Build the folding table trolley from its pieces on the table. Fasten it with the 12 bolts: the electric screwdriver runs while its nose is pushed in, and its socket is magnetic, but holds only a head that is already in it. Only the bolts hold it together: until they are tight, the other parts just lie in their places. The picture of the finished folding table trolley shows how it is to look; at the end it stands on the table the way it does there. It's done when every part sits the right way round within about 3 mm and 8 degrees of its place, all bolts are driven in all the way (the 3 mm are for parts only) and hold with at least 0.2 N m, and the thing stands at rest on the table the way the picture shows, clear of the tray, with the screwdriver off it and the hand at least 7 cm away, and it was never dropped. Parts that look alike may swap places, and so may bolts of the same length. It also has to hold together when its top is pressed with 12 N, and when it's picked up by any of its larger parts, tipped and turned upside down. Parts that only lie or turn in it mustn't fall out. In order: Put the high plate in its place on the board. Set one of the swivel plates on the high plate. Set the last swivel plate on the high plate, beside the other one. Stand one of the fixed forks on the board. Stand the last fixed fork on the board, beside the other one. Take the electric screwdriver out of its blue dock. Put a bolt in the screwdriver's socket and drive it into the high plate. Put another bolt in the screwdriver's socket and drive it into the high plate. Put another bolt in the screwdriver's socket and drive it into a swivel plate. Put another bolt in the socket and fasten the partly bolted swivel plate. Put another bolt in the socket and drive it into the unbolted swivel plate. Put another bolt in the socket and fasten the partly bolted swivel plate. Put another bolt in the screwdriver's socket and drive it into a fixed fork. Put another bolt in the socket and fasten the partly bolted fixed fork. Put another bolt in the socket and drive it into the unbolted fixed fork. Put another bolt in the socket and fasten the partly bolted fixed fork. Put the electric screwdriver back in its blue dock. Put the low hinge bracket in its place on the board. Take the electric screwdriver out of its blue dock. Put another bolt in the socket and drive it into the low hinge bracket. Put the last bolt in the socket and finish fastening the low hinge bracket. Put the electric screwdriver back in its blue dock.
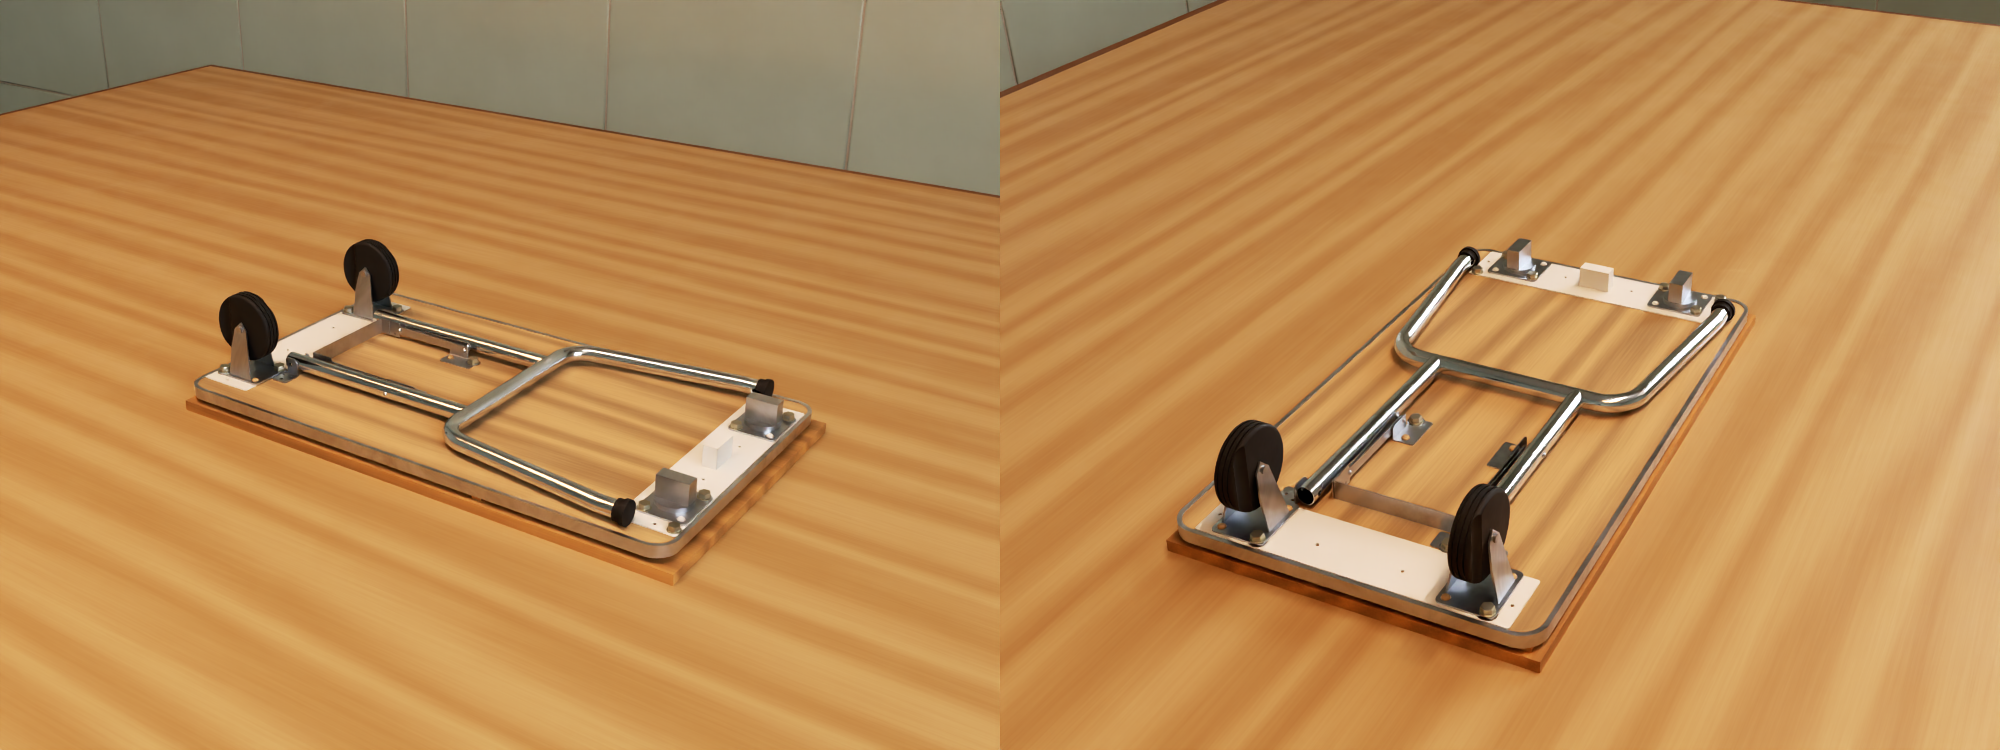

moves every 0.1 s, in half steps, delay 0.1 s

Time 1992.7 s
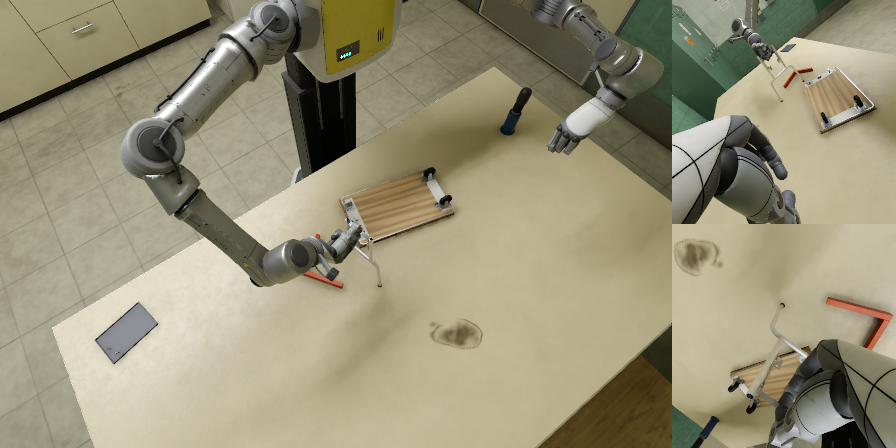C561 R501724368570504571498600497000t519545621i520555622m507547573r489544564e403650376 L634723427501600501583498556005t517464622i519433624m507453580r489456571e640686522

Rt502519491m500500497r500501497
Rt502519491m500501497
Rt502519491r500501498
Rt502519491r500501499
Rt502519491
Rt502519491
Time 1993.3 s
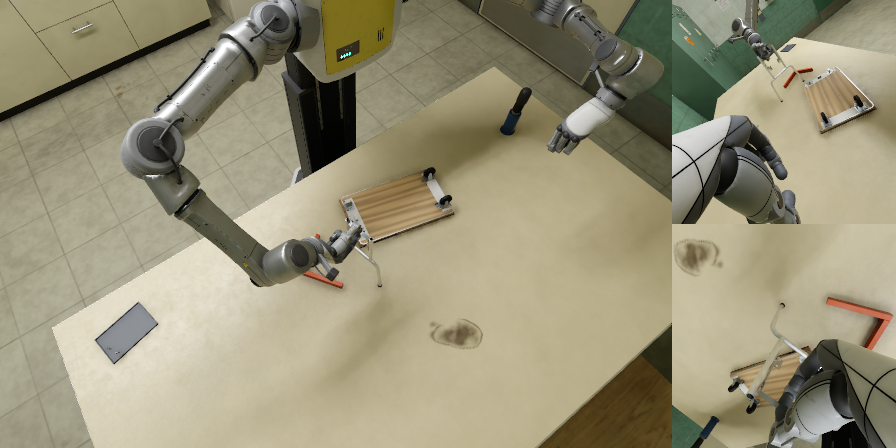C561 R501724368570504571498600497000t519545621i520555622m507548568r489546560e403650376 L634723427501600501583498556005t517464622i519433624m507453580r489456571e640686522

Rt502519491
Rt502519491
Rt502519491
Rt502519491
Rt502519491
Rt502519491
Rt502519491
Rt502519491
Rt502519491
Rt502519491
Rt502519491
Rt502520491
Rt502520491
Rt502520491
Rt502519491
Rt502519491
Rt502519491
Rt502519491
Rt502519491
Rt502519490
Rt502519490
Rt502519491
Rt501519491
Rt501519491
Rt501519491
Rt501519491
Rt501520490
Rt501520490
Rt501519490
Rt501519490
Rt501519491
Rt501519491
Rt501519491
Rt501520490
Rt501520490
Rt501520490
Rt501519490
Rt501519490
Rt501519490
Rt501520491
Rt501520491
Rt501520490
Rt501520490
Rt501520490
Rt501519490
Rt501520490
Rt501520490
Rt501520490
Rt501519490
Rt501519490
Rt501520490
Rt501520490
Rt501520490
Rt501520490
Rt501520490
Rt501520490
Rt501520490
Rt501520490
Rt501520490
Rt501520490
Rt501520490
Rt501520490
Rt501520490
Rt501520490
Rt501520490
Rt501520490
Rt501520490
Rt501520490
Rt501520490
Rt501520490
Rt501520490
Rt501520490
Rt501520490
Rt501520490
Rt501520490
Rt501520490
Rt501520490
Rt501520490
Rt501520490
Rt501520490
Rt500519491i503483490
Rt500509496i502492496
Rt500500499i500499500
Rt500499500i499500500
Ri499501500
Rt500500499i500501499
Rt500500499i500502499
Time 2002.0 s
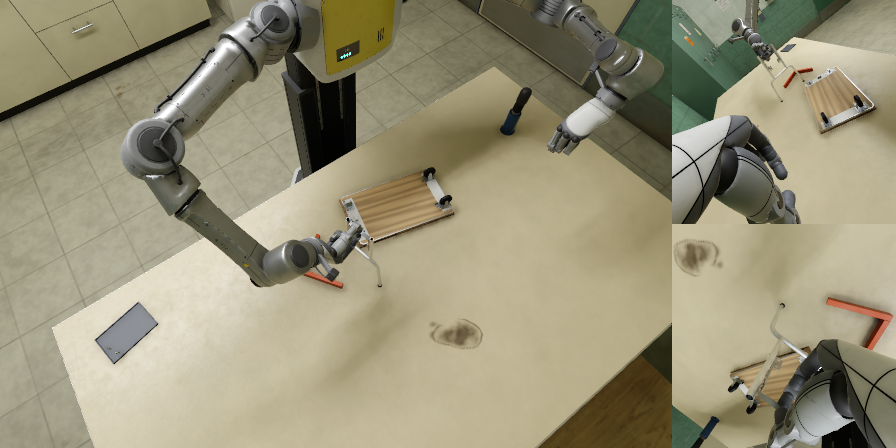C561 R501724368570504571498600497000t518543621i520557623m507548568r489546560e403651376 L634723427501600501583498556005t517464622i519433624m507453580r489456571e640686522

Rt500498499i500503499
Ri499503500
Rt500498500
Rt500499501i500502501m500499504r500498504
Rt500499501i500502501m500499508r500497507
Rt500498501m500500506r500497507
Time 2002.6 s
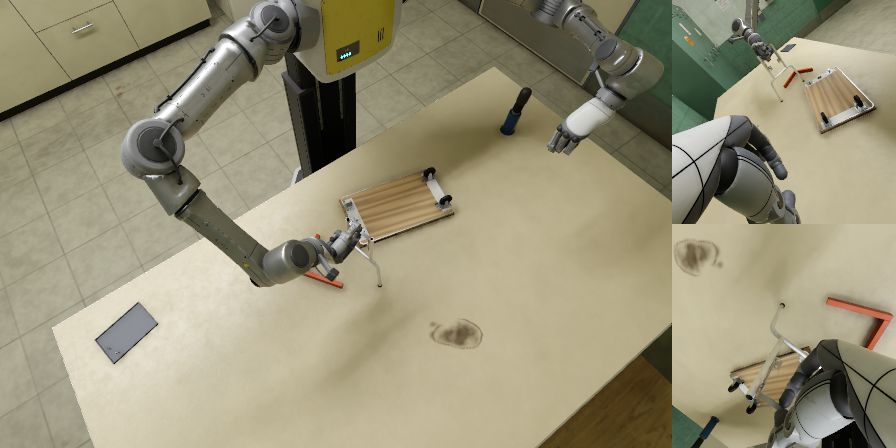C561 R501724368570503571498600497000t518540621i519561623m507547570r489545562e403651376 L634723427501600501583498556005t517464622i519433624m507453580r489456571e640686522

Rm500500503r500499506
Rt500499501m500500502r500500504
Rm500500502r500501503
R499498502m500500502
Rm500500502r500500501
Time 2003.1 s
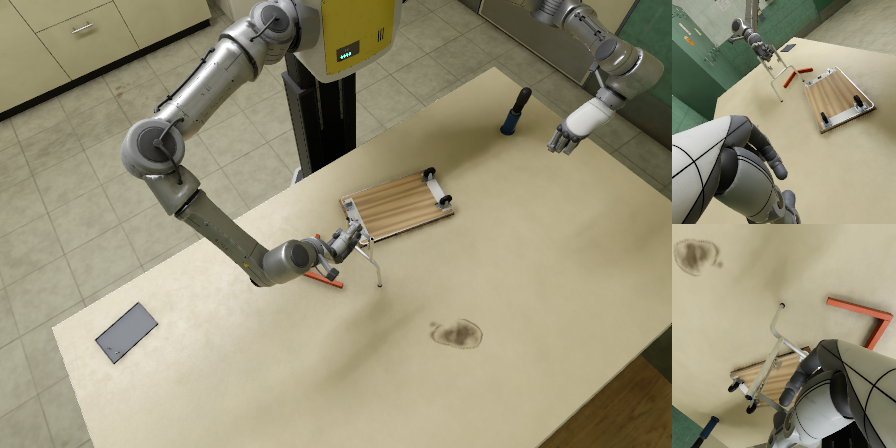C561 R501724368570503571498600497000t518539622i519562623m507547577r489544571e403651376 L634723427501600501583498556005t517464622i519433624m507453580r489456571e640686522

R499496502m500500502
Rm500500502
R499498502m500500502
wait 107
R499500502
R499502502t501504500i500497500
Rt501505500i500496500
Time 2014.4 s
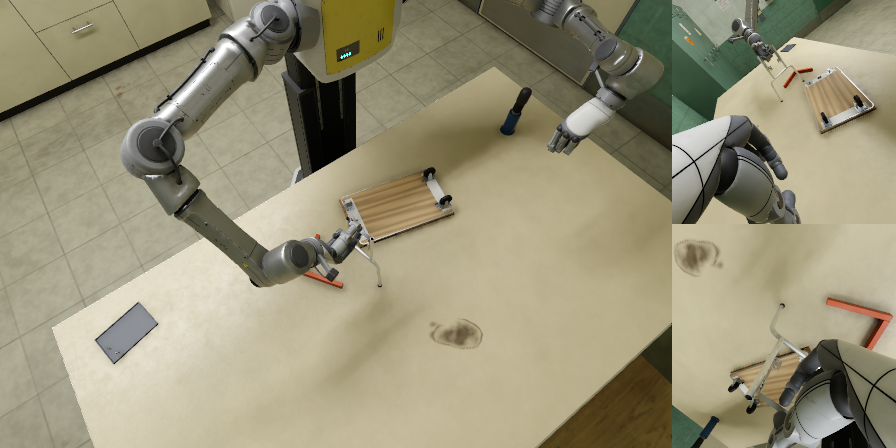C561 R501724368570504571498600497000t518539622i519562623m507547580r489543571e403651376 L634723427501600501583498556005t517464622i519433624m507453580r489456571e640686522

Rt501505500i500495500
Rt500500499i500495500
Rt500503499i500499499
Rt501510496i501493496m500500498r500500498
R499498502t502518493i503487491m500500496r500500497
